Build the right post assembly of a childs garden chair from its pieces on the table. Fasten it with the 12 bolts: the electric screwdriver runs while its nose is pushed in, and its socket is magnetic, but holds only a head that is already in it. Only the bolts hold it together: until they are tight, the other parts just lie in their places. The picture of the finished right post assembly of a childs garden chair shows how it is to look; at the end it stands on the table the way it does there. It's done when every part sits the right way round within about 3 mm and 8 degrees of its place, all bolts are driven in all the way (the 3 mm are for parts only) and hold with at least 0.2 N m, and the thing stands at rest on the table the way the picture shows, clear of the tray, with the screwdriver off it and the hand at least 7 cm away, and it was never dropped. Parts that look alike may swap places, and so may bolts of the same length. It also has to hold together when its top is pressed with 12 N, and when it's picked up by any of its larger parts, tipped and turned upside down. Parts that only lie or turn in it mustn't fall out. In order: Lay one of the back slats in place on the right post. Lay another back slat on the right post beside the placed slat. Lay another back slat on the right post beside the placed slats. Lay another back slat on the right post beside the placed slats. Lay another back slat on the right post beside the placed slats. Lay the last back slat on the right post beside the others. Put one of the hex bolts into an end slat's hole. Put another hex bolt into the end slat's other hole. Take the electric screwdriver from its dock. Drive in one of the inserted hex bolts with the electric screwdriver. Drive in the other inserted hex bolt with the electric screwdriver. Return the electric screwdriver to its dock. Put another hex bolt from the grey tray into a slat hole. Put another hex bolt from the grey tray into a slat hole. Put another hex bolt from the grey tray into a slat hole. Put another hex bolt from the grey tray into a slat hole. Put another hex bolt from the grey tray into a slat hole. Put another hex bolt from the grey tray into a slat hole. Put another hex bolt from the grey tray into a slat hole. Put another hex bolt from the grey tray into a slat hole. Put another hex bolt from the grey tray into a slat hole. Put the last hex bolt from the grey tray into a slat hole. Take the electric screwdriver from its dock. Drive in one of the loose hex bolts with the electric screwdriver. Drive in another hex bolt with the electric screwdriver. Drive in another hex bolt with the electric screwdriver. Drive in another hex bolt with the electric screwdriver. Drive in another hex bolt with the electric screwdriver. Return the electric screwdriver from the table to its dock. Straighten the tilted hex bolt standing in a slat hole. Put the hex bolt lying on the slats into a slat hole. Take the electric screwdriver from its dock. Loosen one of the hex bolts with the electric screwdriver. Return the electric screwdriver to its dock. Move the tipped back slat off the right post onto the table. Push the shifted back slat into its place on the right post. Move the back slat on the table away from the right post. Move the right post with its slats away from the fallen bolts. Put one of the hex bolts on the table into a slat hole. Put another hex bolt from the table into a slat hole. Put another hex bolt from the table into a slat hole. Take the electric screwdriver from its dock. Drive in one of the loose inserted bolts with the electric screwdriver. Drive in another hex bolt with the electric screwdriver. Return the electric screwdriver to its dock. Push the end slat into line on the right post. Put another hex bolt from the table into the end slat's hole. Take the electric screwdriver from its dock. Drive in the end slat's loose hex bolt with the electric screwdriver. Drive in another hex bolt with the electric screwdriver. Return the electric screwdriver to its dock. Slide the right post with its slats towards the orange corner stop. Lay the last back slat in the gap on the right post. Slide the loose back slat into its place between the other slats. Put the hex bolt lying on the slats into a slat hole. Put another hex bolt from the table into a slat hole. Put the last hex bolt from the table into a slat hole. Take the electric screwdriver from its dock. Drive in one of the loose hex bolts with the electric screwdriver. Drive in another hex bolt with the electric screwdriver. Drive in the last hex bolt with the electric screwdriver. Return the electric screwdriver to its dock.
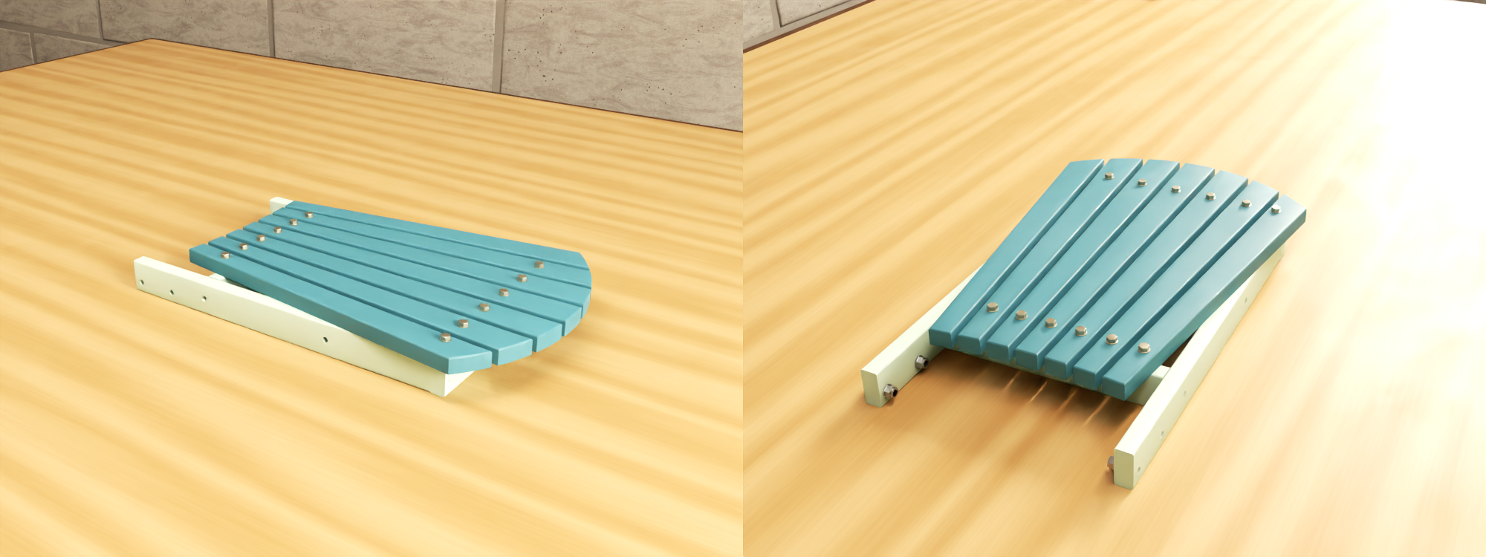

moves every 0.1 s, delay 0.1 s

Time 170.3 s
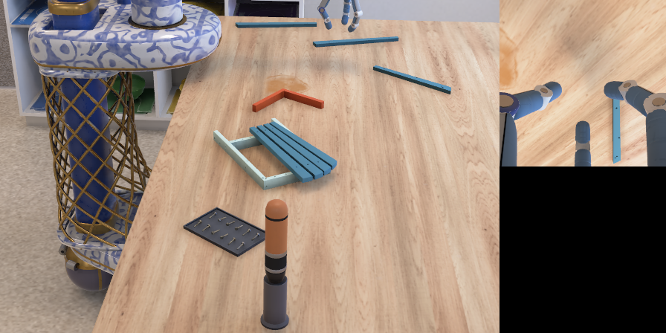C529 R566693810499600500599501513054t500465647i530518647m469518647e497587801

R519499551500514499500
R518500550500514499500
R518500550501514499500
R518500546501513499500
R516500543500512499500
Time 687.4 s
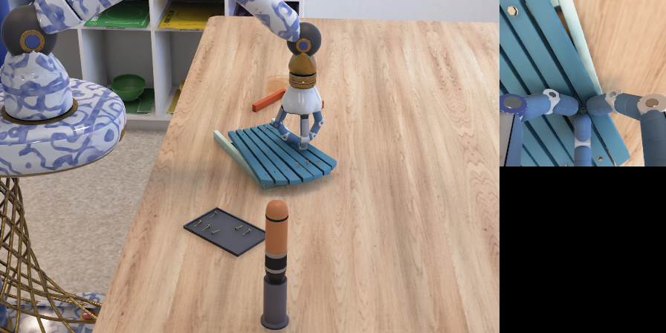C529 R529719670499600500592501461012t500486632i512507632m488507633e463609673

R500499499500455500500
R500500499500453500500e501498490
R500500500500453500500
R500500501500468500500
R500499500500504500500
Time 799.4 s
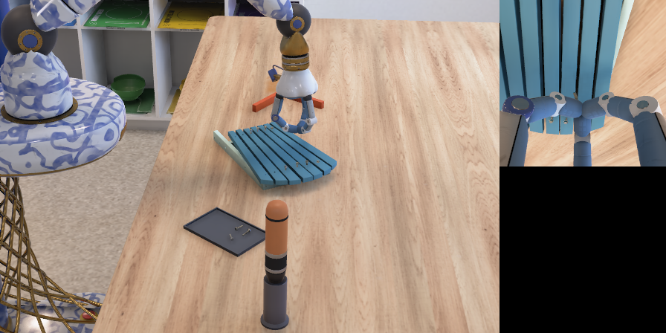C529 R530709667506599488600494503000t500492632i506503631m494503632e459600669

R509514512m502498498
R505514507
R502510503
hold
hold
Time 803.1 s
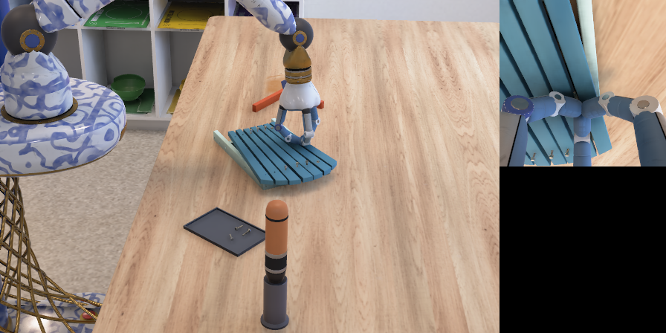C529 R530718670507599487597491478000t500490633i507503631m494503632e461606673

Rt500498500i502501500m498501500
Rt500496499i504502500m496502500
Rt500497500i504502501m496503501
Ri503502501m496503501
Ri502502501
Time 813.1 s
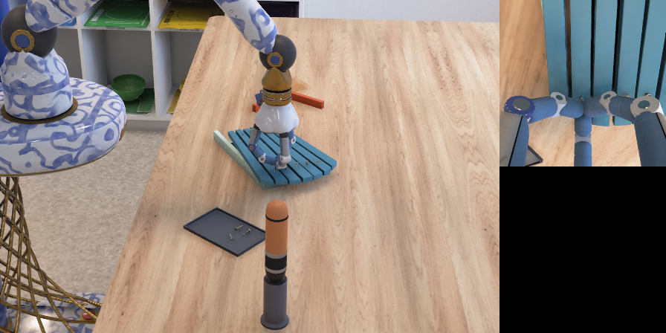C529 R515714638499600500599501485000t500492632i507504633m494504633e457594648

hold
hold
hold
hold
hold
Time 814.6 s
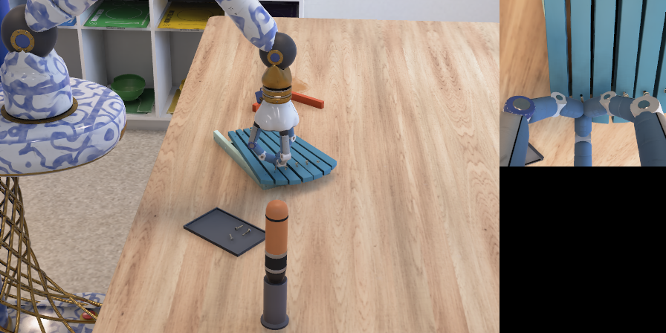C529 R515712638499600500599501485000t500493632i507504633m494504633e456594648

R501498497
R501499498
hold
hold
hold
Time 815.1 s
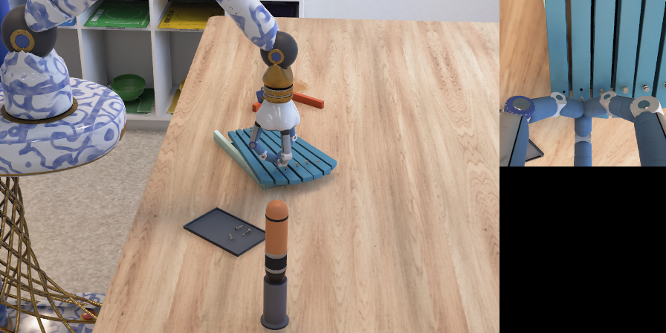C529 R515712637499600500599501485000t500493632i507504633m494504633e456594647

hold
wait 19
R499501502
R498502504
R498502505i493495494
R498502503
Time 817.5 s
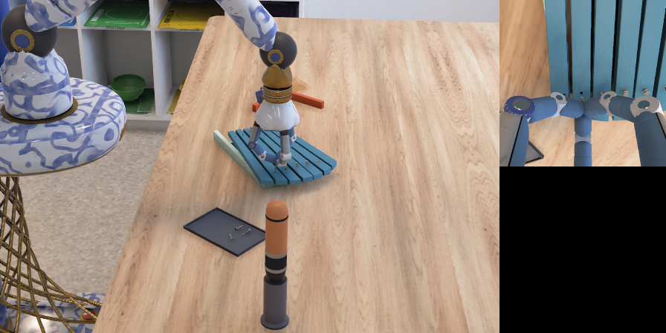C529 R515712638499600500599501485000t500493632i507504633m494504633e456593648

R499502501
R499502500
R500502500
R500502500
hold
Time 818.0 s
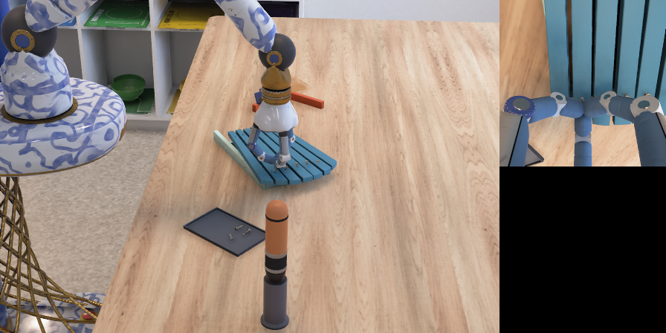C529 R514714638499600500599501485000t500493632i507504633m494504633e457594648

R499501500
R499501500
R500501500
R500502500
Rm507495494
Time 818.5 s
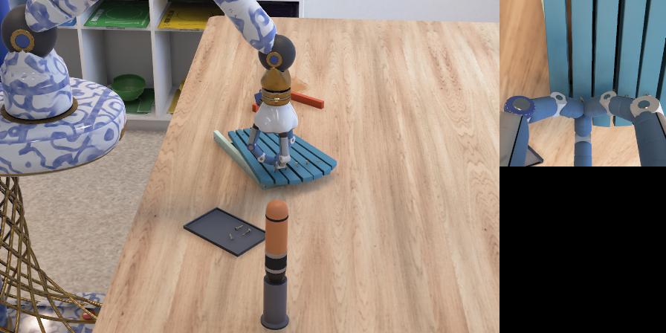C529 R514714638499600500599501485000t500493632i507504633m494504633e457594648

R500500500
hold
hold
hold
hold
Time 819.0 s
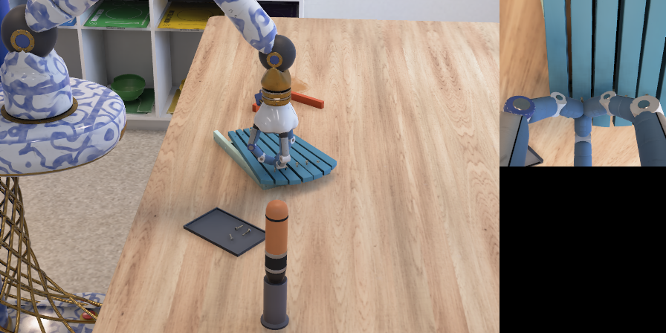C529 R514714638499600500599501485000t500493632i507504633m494504632e457594648

hold
hold
hold
hold
hold
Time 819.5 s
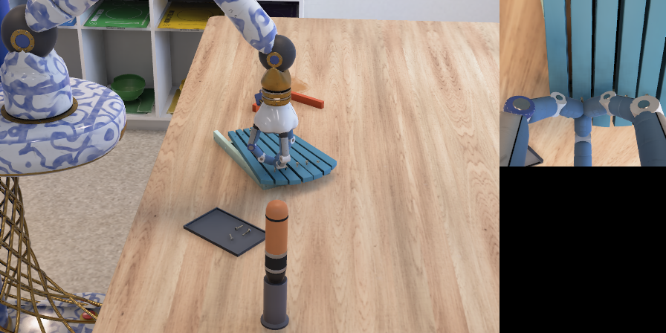C529 R514714638499600500599501485000t500493632i507504633m494504632e457594648

hold
hold
hold
Ri492496494
hold
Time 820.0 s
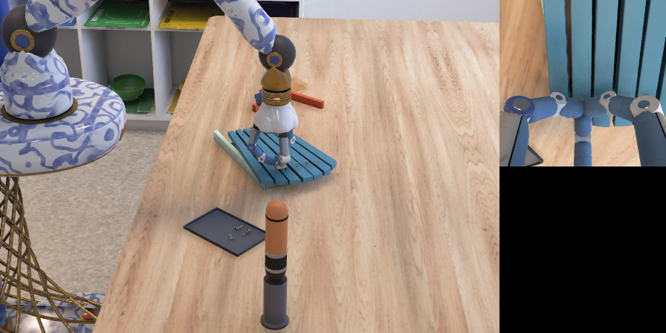C529 R514714638499600500599501485000t500493632i507504633m494504632e457594648

hold
hold
hold
hold
hold
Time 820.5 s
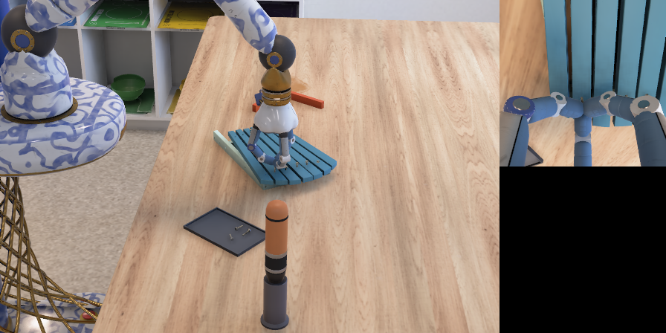C529 R514714638499600500599501485000t500493632i507504633m494504632e457594648

R500498500
R500497500
R500496499
R500495498
R501496497
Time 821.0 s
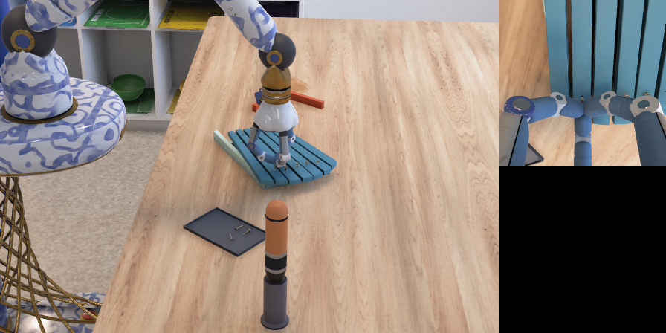C529 R514713638499600500599501485000t500493632i507504633m494504632e457594648

R501497496
hold
hold
R500500500
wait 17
Rm507495495
hold
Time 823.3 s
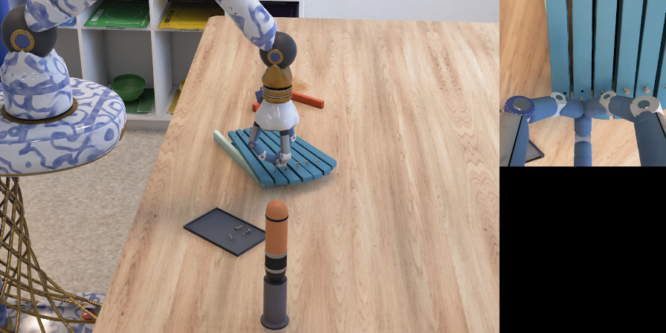C529 R515712637499600500599501485000t500493632i507504633m494504632e456593647

hold
hold
R500501501
R499502503
R499503504
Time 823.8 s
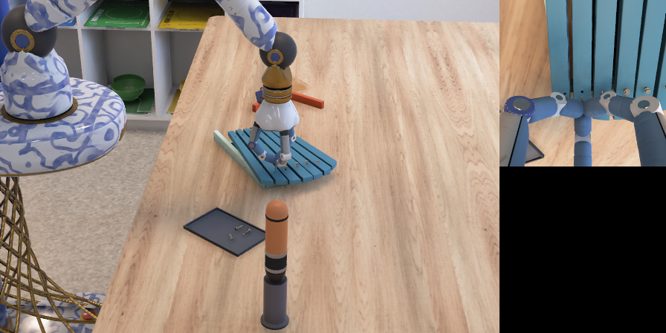C529 R515712637499600500599501485000t500493632i507504633m494504633e456593647

R499503502
R500502500
R500501500
R500501500
R500502500
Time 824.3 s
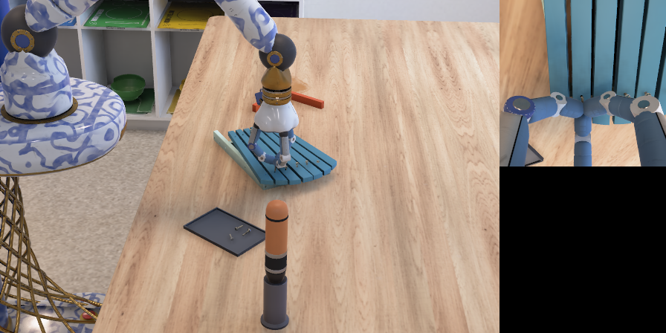C529 R514714638499600500599501485000t500493632i507504633m494504633e457594648

hold
R500501500
R499501500
R499502500
R500500500
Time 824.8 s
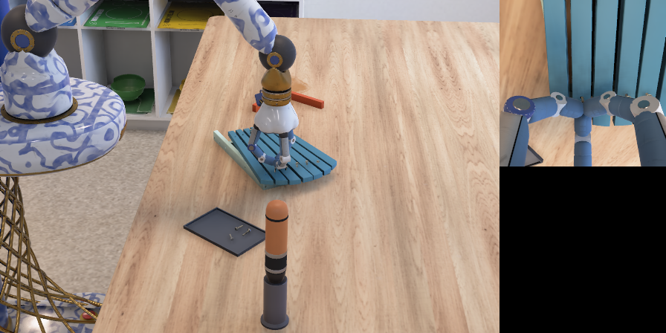C529 R514714638499600500599501485000t500493632i507504633m494503633e457594648

hold
hold
hold
hold
hold
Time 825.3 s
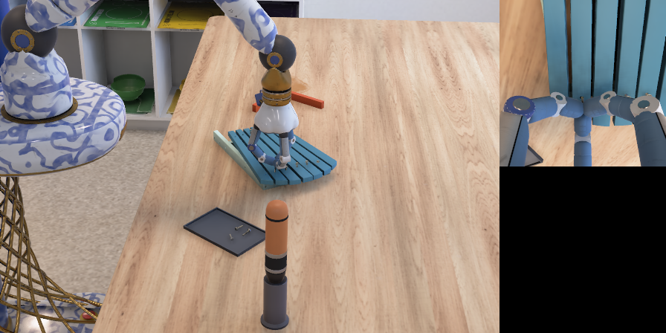C529 R514714638499600500599501485000t500493632i507504633m494503633e457594648

hold
Rm507496494
hold
hold
hold
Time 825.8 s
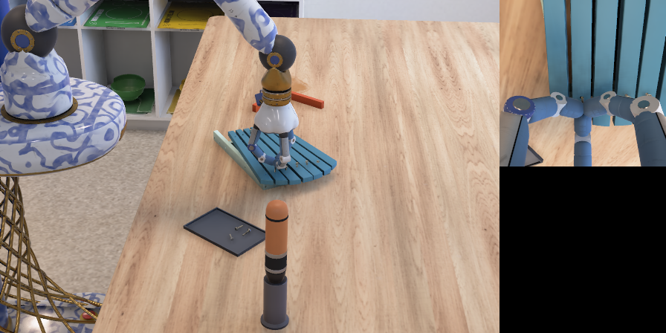C529 R514714638499600500599501485000t500493632i507504633m494503633e457594648

hold
hold
hold
hold
hold
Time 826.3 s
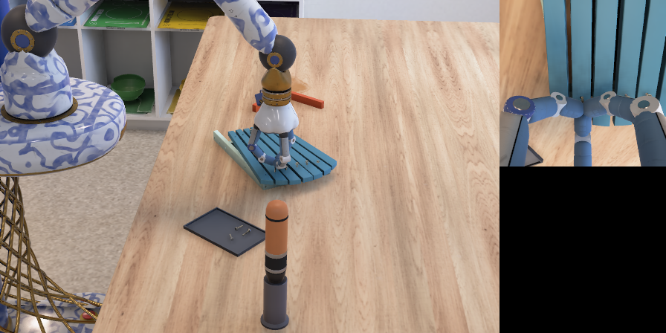C529 R514714638499600500599501485000t500493632i507504633m494503632e457594648

hold
hold
hold
hold
R500499500
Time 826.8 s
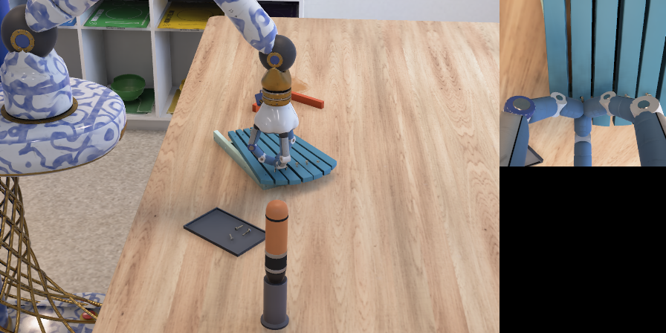C529 R514714638499600500599501485000t500493632i507504633m494503632e457594648

R500497500
R500495500
R500495499
R500496497
R501497496
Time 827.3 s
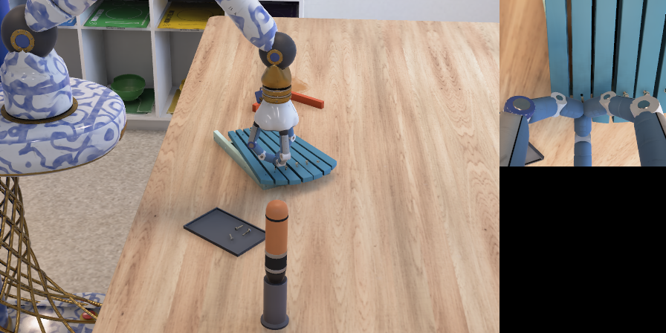C529 R514712638499600500599501485000t500493632i507504633m494503632e456593648

R501499497
R501500498
hold
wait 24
R499500501
R498501503
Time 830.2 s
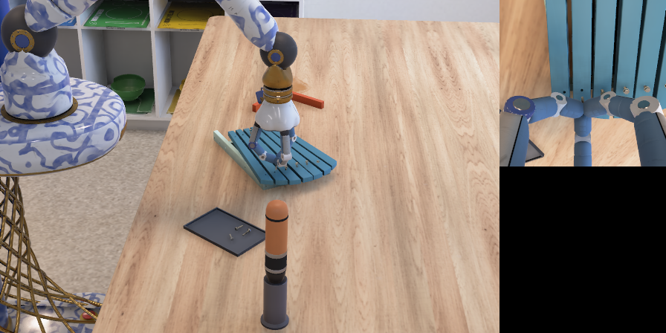C529 R515712637499600500599501485000t500493632i507504633m494503632e456593647

R498502505
R499502504
R499502501
R499502499
R500502500
